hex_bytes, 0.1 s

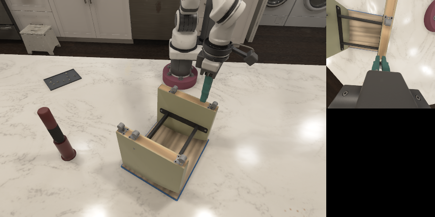R 136 394 432, -1 100 0, 45 0 89, 6. Camera 610, 3 72 69, 100 -4 0

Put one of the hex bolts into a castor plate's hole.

7CF7EE82C7EF7F583EFFF
